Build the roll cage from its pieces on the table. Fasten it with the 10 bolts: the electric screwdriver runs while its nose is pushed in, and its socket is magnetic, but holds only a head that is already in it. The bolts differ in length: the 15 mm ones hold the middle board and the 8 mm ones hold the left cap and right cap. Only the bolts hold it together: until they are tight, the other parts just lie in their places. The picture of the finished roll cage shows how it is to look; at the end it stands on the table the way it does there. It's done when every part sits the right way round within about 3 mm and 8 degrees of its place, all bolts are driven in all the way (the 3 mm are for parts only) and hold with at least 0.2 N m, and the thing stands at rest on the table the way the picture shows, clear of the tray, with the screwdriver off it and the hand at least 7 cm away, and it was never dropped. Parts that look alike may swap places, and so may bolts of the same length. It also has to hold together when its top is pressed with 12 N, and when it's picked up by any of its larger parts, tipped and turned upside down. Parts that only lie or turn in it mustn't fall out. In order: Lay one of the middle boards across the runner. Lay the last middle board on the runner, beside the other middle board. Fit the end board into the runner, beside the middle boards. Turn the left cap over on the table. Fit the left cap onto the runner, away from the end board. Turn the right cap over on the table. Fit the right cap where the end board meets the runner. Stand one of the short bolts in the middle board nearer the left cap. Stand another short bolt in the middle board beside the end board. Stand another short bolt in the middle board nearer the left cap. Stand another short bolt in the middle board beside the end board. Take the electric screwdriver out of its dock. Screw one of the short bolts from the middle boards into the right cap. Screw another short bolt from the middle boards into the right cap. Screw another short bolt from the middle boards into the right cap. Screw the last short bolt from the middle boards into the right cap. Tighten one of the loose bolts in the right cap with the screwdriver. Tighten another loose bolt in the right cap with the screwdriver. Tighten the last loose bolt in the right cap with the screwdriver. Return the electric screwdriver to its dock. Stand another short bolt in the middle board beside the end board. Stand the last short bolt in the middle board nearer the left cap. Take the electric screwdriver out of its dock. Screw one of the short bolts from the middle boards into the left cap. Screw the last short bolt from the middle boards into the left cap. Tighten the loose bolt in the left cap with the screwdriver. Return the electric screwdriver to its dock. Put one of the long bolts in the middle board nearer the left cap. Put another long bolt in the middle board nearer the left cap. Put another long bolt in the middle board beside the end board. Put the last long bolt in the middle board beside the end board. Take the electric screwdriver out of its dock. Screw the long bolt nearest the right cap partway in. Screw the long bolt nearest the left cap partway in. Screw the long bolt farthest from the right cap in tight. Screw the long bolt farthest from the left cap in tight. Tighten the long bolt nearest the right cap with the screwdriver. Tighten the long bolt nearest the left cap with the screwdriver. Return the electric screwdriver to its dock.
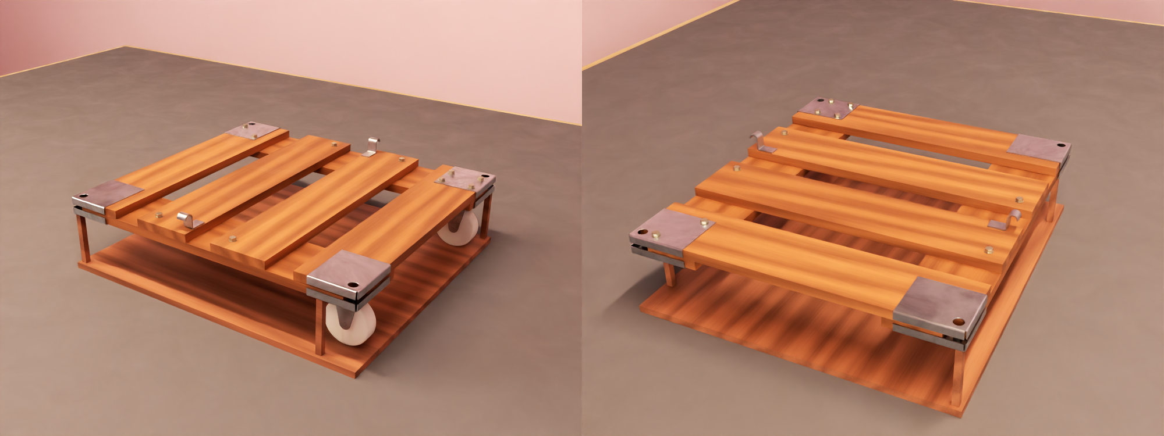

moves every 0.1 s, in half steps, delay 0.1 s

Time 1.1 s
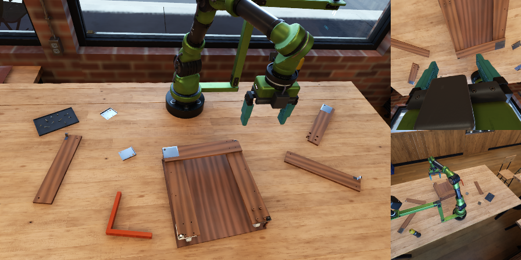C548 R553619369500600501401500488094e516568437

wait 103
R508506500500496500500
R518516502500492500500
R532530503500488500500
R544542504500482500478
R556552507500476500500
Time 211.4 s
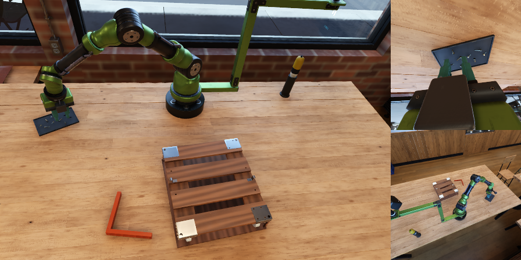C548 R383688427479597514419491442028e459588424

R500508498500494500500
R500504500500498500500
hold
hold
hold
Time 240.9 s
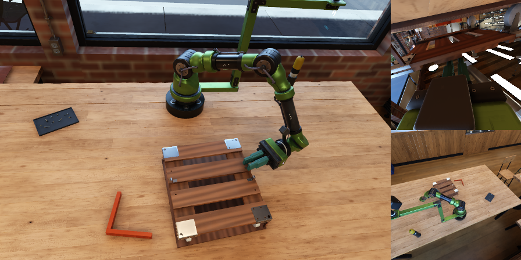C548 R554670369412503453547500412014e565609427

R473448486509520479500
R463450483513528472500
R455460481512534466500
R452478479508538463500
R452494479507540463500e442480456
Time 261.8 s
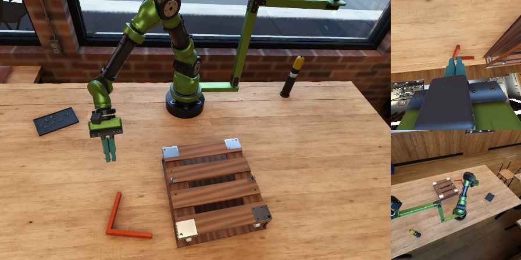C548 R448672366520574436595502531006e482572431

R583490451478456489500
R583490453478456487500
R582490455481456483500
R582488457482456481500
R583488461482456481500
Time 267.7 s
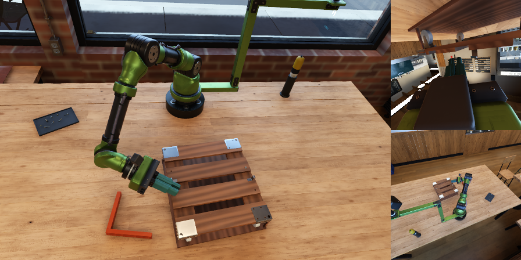C548 R500669341591530472529500596006e470596407

R498506502
R498508500
R500506500
R502504500
R500504500
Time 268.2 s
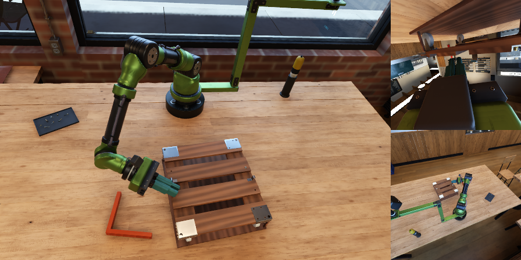C548 R499670342591530472529501596006e470597406

R500504500
hold
R500502500
hold
hold
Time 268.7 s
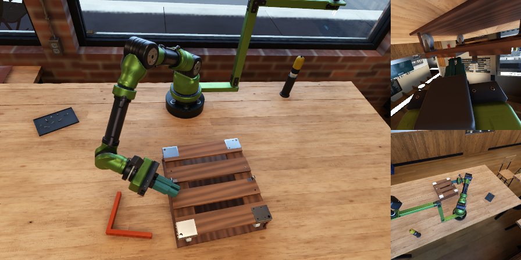C548 R500671342591530472529500596006e470597406

hold
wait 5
R500502500
R500504500500500500514
R500504500500500500508
hold
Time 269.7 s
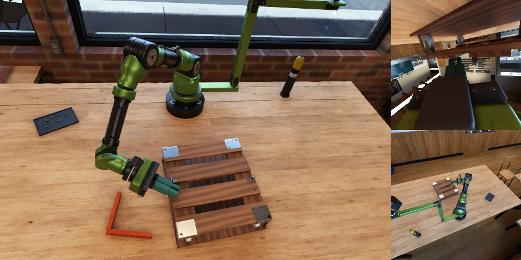C548 R500672342591530472529500596006e470597406

hold
hold
hold
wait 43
R498492502
R496484501
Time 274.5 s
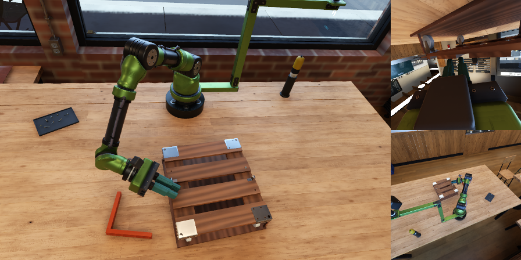C548 R500672342591530472529500596014e469598406

R485476505501502504500
R467472511502506509500
R447480517504510511500
R433496522505512515514
R424508526504514517500
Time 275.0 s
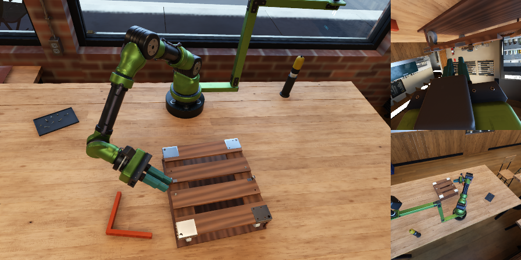C548 R491666344587536468534501594014e470592410

R419514531506514518500
R414516534506516520500
R412516535506516520500
R411516537508514518500
R415514540508514518500
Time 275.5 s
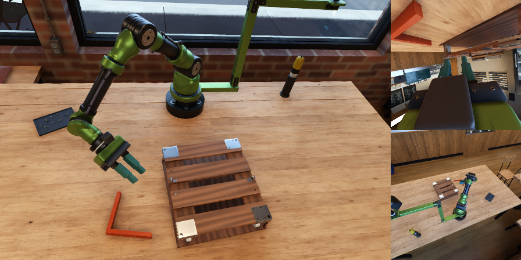C548 R468670353574553459547503588028e467588417

R416514544508516518500
R417514549508516518500
R419514549510516519500
R421514550510516519500
R420516552510514519500
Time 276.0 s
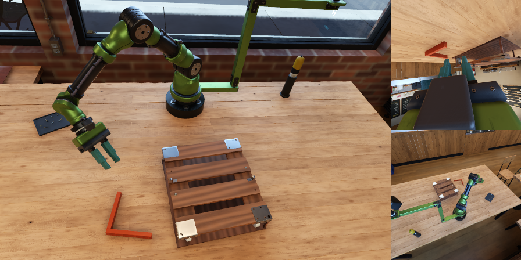C548 R445674366557568454559505581028e465585422

R420516554511514517500
R418516553512516517500
R418514555512516517500
R419514559512516517500
R422514562513516515500e488510497
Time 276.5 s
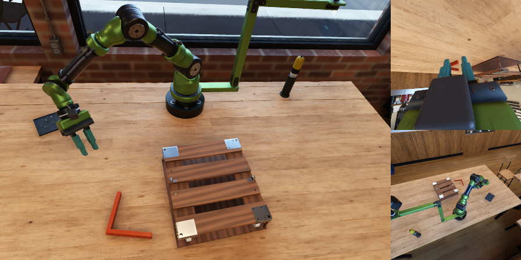C548 R423678381539580455569507572028e461585425

R426514565513516515500
R428514565513514515500e489514493
R427514569513514515500
R431512570515514516500e486514497
R434512573515516516500
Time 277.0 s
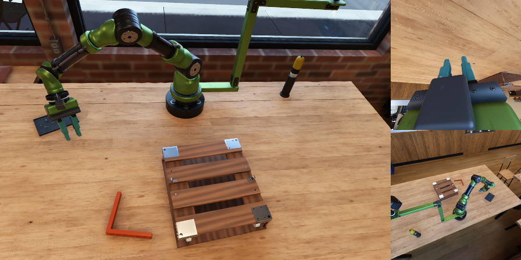C548 R403682399521590461577509563028e458589425

R438512572515516514500e488520489
R436512572515516514500
R437512570515516514500e479528491
R439514570516516512500e478534487
R444516567514514511500
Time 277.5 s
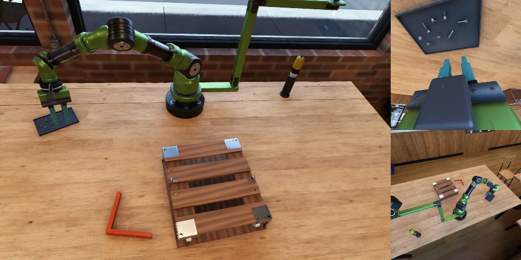C548 R386685418504596473585511552028e453594423

R454518557512512511500
R467518548510508509500e485526494
R479514530507506506500
R491510514e494520488
R497506505
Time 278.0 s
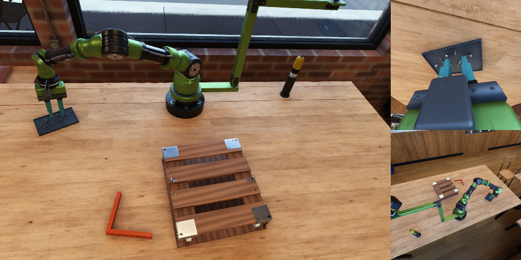C548 R376689431496598481588513546028e448602422

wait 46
R500500500500500500486
hold
R498502500
R498506500497500495500
R500506500494500492500e487518505
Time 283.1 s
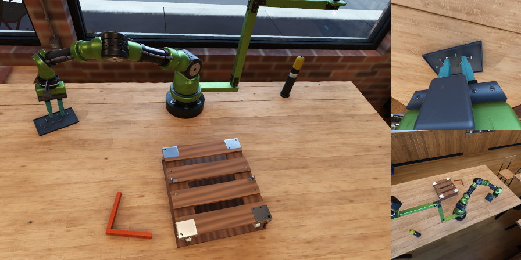C548 R376690431495598481588513546024e447604421

R500506500494500492500
R500506500493500494500e489516502
R500504500493500494500
R500504500495500495500e491514502
R500504500
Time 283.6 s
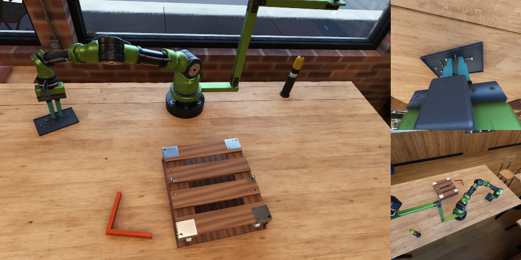C548 R376692431502597475589510545014e444608422

hold
R500500500500500500486
R500500500
hold
hold
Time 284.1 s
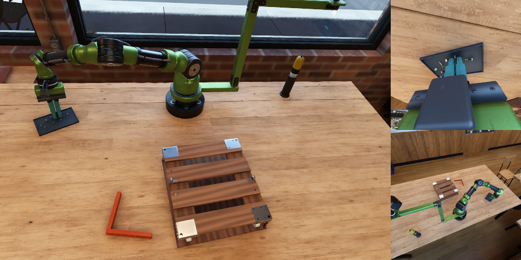C548 R376692431503597475589509545006e443609422

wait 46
R500496498
R503486495498498500500e504502493
R511472486495496497500e511498488
R527458471491492494500
R539450456488488491500
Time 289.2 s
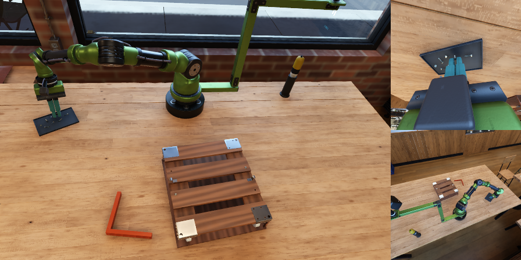C548 R377689429504596473588509546006e444609421

R550456444484482488500
R559468438483480486500
R566478435481480485500
R570484434481480483500
R572486436481478483500
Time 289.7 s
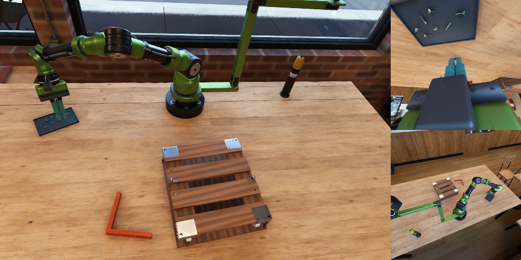C548 R391679415519590461581508558006e451599420

R573486439482478481500
R575486441484478482500
R576486444484478482500
R578488446484478480500
R578490448486478478500
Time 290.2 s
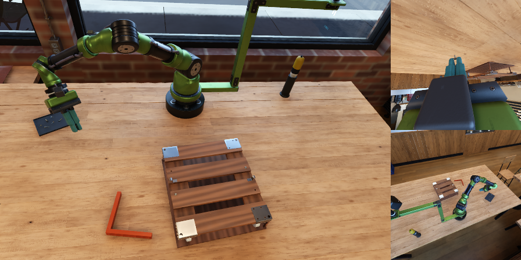C548 R411675398541578453569507572006e457594420

R577490452486480478500
R578488454486480478500
R582490455486478478500
R582490455488478479500
R579488459491478477500
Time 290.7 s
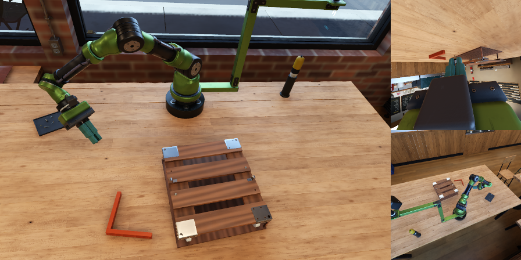C548 R433672385564562455554505584006e459592419

R579486461491478477500
R582486463491480477500
R584488466491480477500
R581486467491480475500
R578486471493478476500
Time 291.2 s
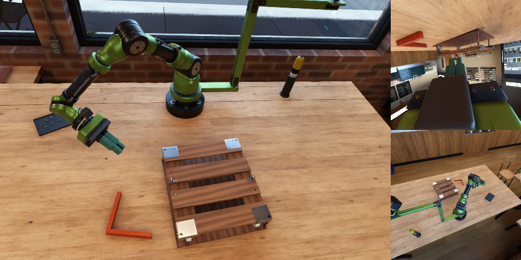C548 R455669374583543465538503593006e462592416

R578488471495478476500
R580490471495478476500
R580490473496480474500
R578492475498480475500
R572498480499480477500
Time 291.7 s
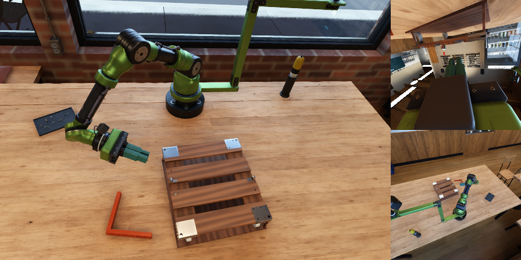C548 R477665367596520481519501598006e463597411

R565502484498482481500
R552508487500488484500
R537512490501490488500e509526477
R519512496
R506510499
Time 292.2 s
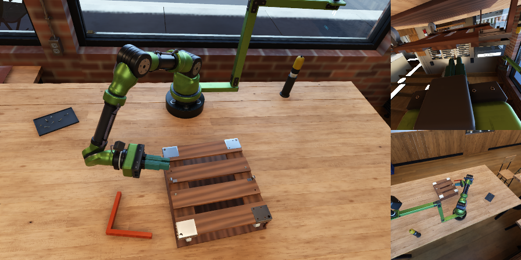C548 R493666362600503496504500600006e465604404

hold
hold
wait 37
R500502500
R500506500
R500508500
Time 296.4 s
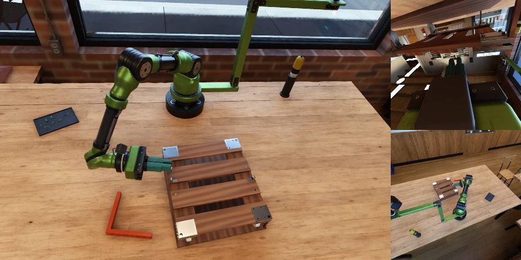C548 R494668362600503497503500600006e465605403

R502506500
R502506500
R500508500
R500508500
R500506500
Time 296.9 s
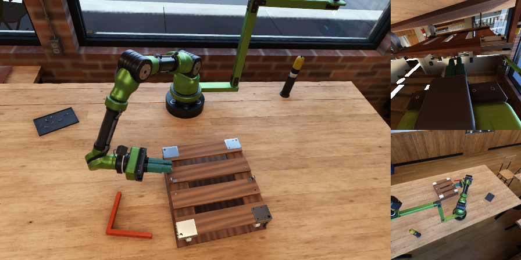C548 R494670362600503497503500600006e465606403

R500504500
R500504500
hold
hold
hold
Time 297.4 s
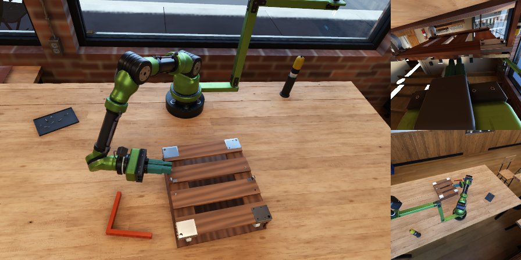C548 R494671362600503497503500600006e465607402

hold
hold
hold
hold
hold
hold
R498502500
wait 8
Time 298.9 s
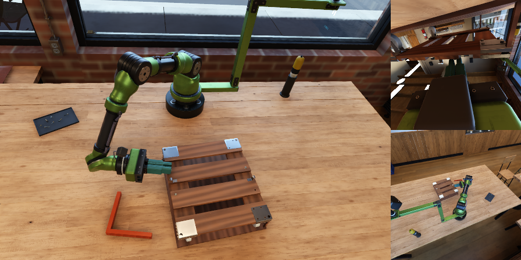C548 R494671362600503497503500600006e465607402

hold
hold
hold
R502502500
R502502500500500500514
R500502500500500498508
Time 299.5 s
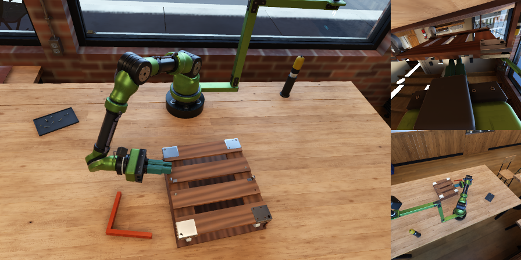C548 R494671362600503497503500600006e465607402

hold
hold
hold
hold
hold
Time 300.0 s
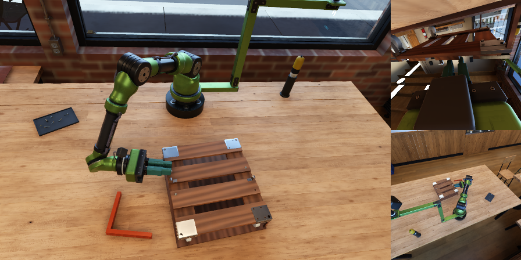C548 R494671362600502497504500600014e464608402

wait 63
R498492500500498502500
R496482501499498506500
R479476503499498512500
R461476508499498520500
R442488513500496529500
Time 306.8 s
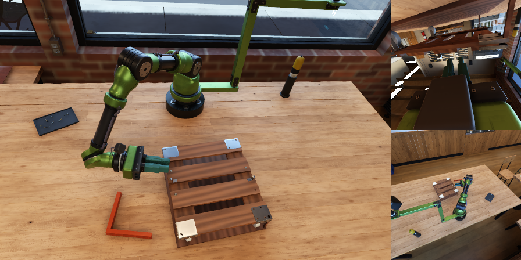C548 R491668363600509498502500600014e465605404

R430504519500494535514
R418516524499494541500
R412520527498494543500
R409520529498492543500
R409520529498492543500
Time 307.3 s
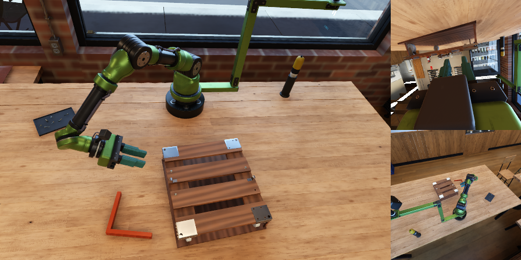C548 R470670369590543503497501600028e464598408

R411522531496492542500
R412522533496490542500
R411518537496490544500
R409516541494490544500
R408516543493488541500
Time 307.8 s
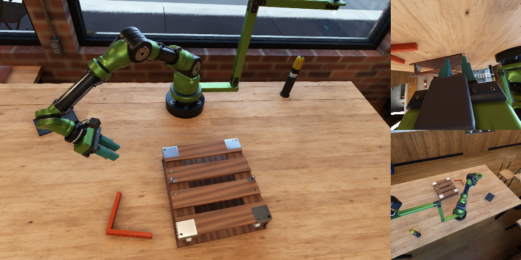C548 R445675378565575507488501599028e464595411

R408516543493488541500
R408514545493486541500
R407514546493484541500e508486510
R407514546491482539500
R412514545490478537500
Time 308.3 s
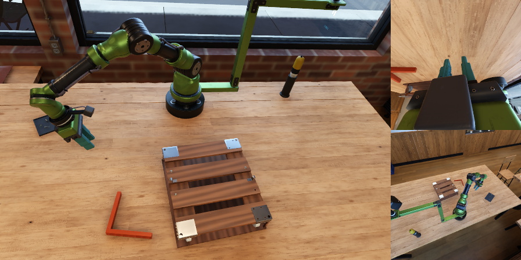C548 R420680390532595507474501597028e465590415

R413512550489474530500
R414510552490468524500
R417510557495462511500
R423510560500460498500
R428510565505460489500e438552510
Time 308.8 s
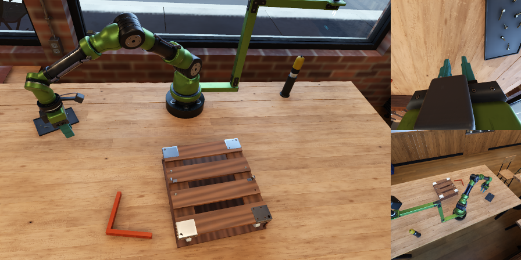C548 R397683405511599505447502585028e460590421

R433510569506462483500e440570501
R438510566506464481500e440578503
R443512563504466482500e442578513
R453518551499470487500e453566518
R464520539495478493500e469556511
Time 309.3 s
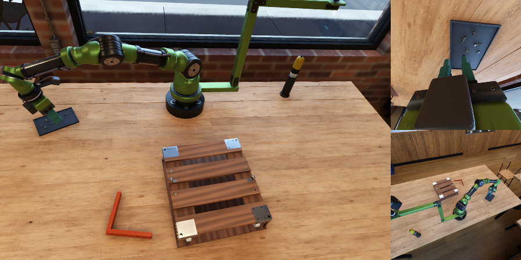C548 R380686422523596514423509563028e443608424

R476516523497486497500
R488510509498494500500e492522498
hold
hold
hold
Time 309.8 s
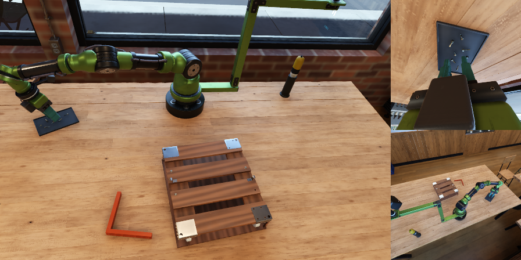C548 R376689426524596514418512555028e438617425

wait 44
R500502500500500500482
R500502498
R500504498e502508492
R500508498500502500500
R502510498500504500500e502512492
R500508500
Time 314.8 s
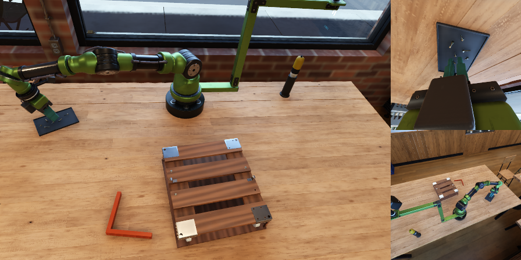C548 R376690426524596514418512556010e438619424

R500508500500504500500e501510494
R500508500
R502508498500502500500e502512492
R502508498500502500500
hold
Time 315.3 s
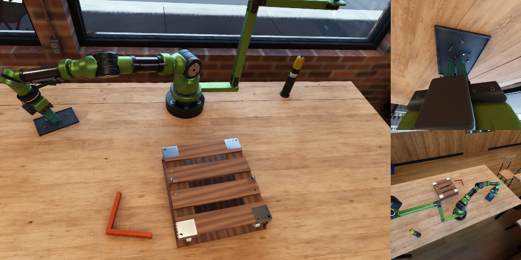C548 R376692426524596513420512558010e438621422

R500504500500502500500
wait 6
R500502500500500500490
hold
hold
hold
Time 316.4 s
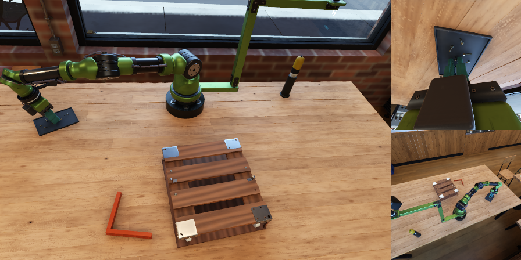C548 R376692426524596513421512560010e438622422

hold
hold
hold
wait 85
R502496498500498500500
R507484495500496498500
